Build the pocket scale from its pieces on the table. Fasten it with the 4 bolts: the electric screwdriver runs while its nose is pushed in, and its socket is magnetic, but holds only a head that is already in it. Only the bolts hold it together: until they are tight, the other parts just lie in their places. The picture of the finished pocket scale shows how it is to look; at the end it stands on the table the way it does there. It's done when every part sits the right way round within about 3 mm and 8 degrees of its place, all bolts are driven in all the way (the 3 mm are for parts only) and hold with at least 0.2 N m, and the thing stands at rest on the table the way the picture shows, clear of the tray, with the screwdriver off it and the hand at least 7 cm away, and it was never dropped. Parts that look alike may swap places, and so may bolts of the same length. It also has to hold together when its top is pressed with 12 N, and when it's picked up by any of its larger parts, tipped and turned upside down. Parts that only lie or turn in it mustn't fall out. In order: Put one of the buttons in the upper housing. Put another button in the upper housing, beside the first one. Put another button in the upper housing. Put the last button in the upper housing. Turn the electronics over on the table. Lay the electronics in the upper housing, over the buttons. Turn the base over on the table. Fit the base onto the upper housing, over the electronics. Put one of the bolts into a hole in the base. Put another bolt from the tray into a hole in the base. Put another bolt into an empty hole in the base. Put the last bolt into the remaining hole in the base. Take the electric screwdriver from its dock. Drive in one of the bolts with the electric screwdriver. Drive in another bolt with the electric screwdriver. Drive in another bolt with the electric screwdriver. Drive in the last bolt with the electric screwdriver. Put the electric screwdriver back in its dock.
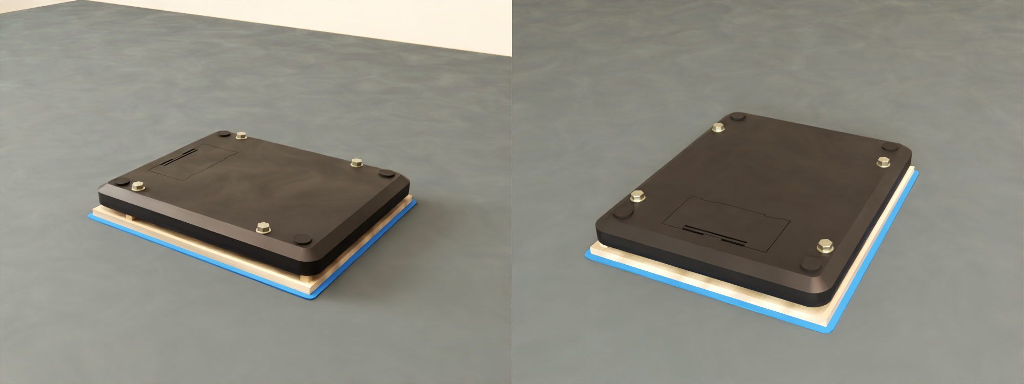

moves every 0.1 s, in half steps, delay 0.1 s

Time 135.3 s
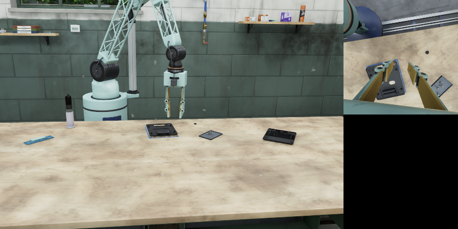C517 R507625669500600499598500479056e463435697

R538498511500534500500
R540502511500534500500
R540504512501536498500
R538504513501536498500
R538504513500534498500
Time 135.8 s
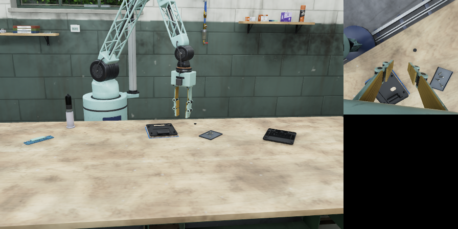C517 R518625672499600500585500447056e469437700

R538506511500534498500
R538504511501534498500
R538506513501534498500
R538508511500534498500
R535510510500532498500
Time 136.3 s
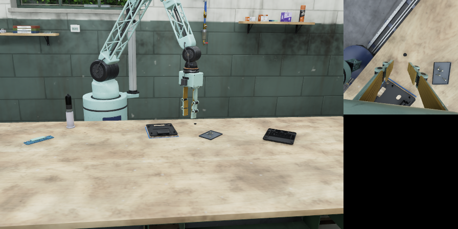C517 R529626675499600500562500422056e475440701

R532508511500528498500
R523506509501522498500
R514506507501514498500
R509504502500506498500
R504502501500502498500
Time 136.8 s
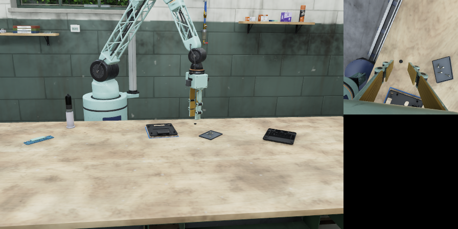C517 R536628678500600500541500409056e481443703

hold
hold
hold
hold
hold
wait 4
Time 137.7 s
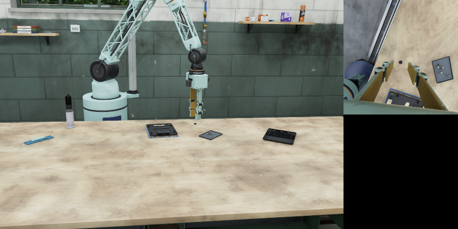C517 R537629678500600500541500409056e481443703

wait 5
R500500500500500500468
R500502500500496500500
R500504500502492500500
R498508499503484497500
R497512497505474497500
R497516497505468495500
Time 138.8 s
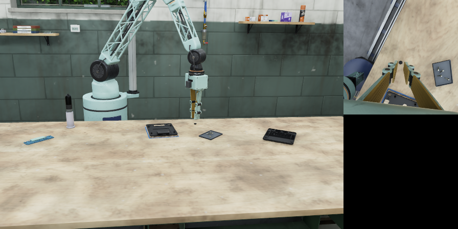C517 R537630678502600501549500413024e481444702

R500518498505466495500
R500516498504468493500
R500518498504468493500
R497518497503474495500
R500516498503482495500
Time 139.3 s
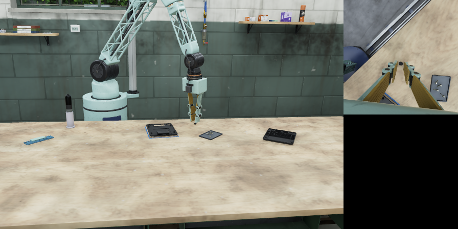C517 R536635677506600506574500432024e482446697

R500514500501490498500
R500512500
R502510500
R500506500
hold
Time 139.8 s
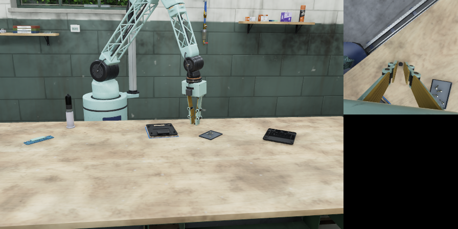C517 R536638677506600508578500437024e484448694

hold
R500502500500500500489
hold
hold
hold
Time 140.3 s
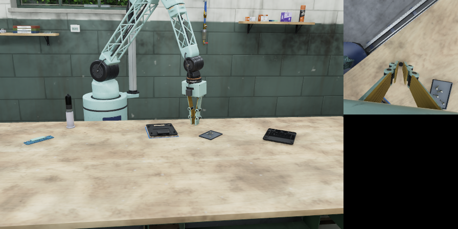C517 R536638677506600508578500437016e484449694

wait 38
R500498500
R500494500
R500486500
R498476499500498498500
R491466498500494498500
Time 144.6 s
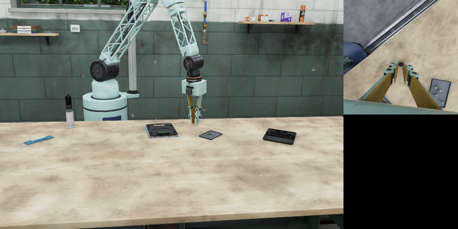C517 R536636677507600507578500437016e483448695

R482458494498488499500
R471458493496480499500
R463460491494474500500
R458464488492470500500
R455470485492468500500
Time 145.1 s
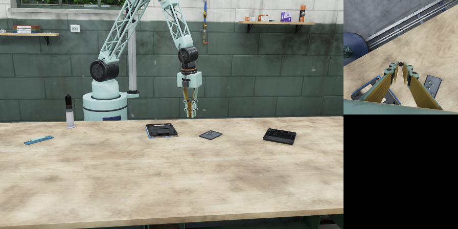C517 R529625675508600505588495452016e472439698

R455478485492468500500
R451486486492468502500
R450492484493466504500
R450502484493466506500
R450512484496466507500
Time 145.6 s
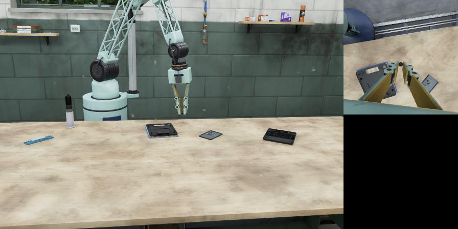C517 R516621670509600500598492483016e461433700

R449518484496466509500
R450524484496468509500
R453530487498472509500
R462536489500476506500
R471534493500482506500
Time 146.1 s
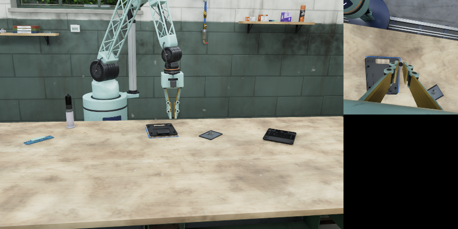C517 R503627666503600500599497513016e461434695

R480528495499488504500
R491518496
R498512499
hold
hold
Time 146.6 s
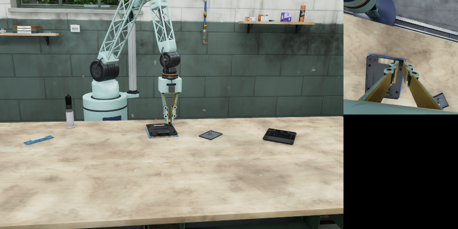C517 R499633665501600500598499521016e465438690

hold
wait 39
R500502500
hold
R500504500
R498506500
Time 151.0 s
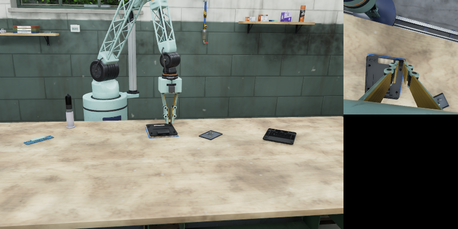C517 R499633665501600500598499521016e465438690

R500508500
R500506500
R500504500
R500504500
hold
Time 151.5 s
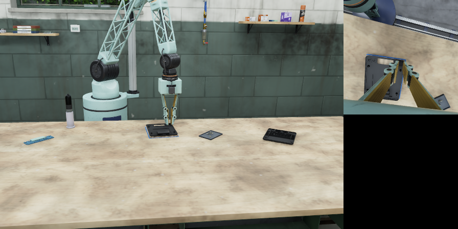C517 R499635665501600500598499521016e466439689

hold
hold
hold
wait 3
R498500500500500502515
R500500500500500502504
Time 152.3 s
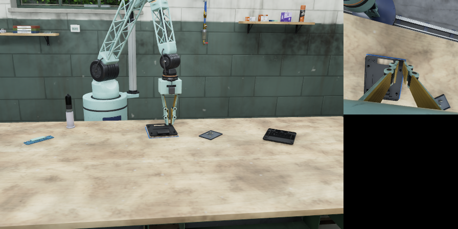C517 R499635665500600500598500521016e466439688

hold
hold
R498500499
R498496499
R500488500
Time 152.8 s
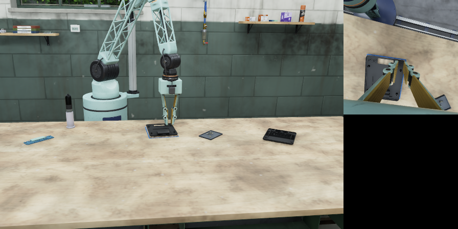C517 R499635665500600500598500521020e466440689

R500478502
R500472502
R500470500
R502474500
R500482500500500500500
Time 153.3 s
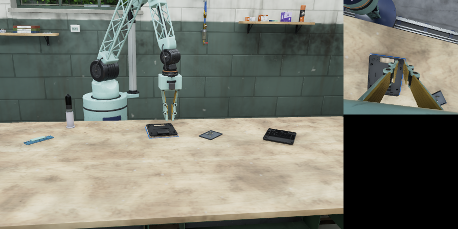C517 R499628665500600500598500521020e462436692

R500488500
hold
hold
hold
hold
hold
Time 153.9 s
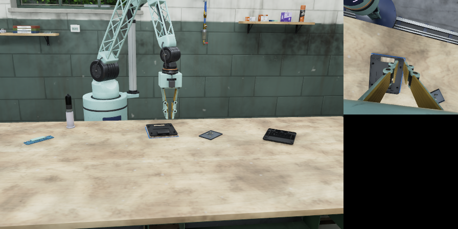C517 R499626665500600500598500521020e459434694

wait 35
R494498493500498500500
R484496486500496502540
R470494472501494506540
R457492459502494508540
R441490445504492509540
R428488438505490511540
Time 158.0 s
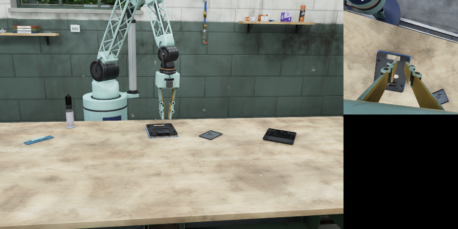C517 R493625659497600501597502525037e456434690

R423488433503490514540
R420488436502490514540
R420492438502490516540
R419494440504492516540
R417494441504494516540
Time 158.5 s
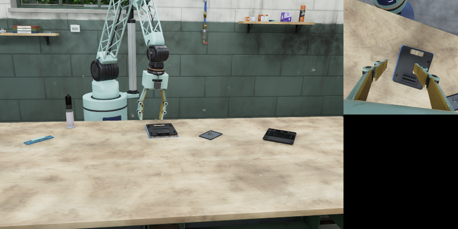C517 R472622642488599506594509534109e446434679

R411494442504492517535
R410498446504492517500
R411498448506494517500
R409496451506494517500
R405498452506494517500
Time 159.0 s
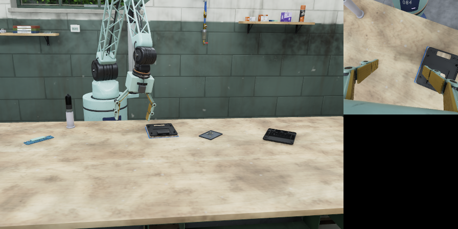C517 R448620627477597513590515541158e437437667

R402498457508494516500
R401500461508494516500
R402502465510492516500
R401502469510492516500
R401502469512494515500
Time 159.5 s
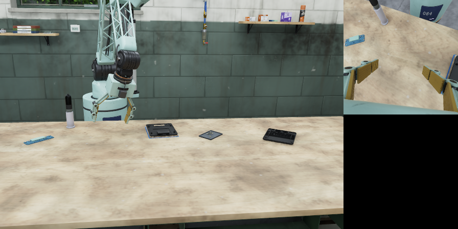C517 R422620616467592521586519548158e427441655

R402506471512494515500
R400510472515492517500
R400508478517492516500
R401512478516492515500
R401512482518492514500
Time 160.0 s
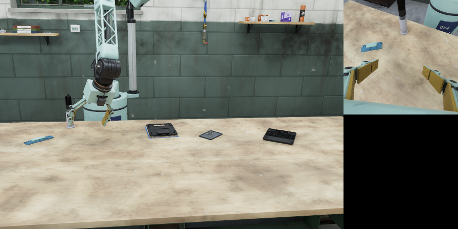C517 R394622608458585533581520555158e417449640

R400512482518490514500
R399514484520490515500
R398514489522490515500
R397516491524488513500
R398516495526488512500
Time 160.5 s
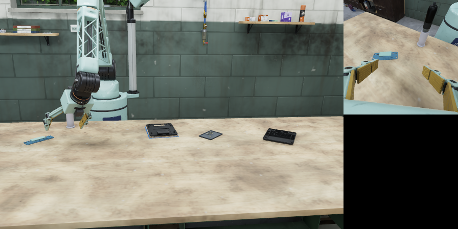C517 R367625604449573545576514563158e405461625

R402518496528488512500
R413518497528488512500
R428514500523490511500
R450512498515492509500
R468508498510492506500
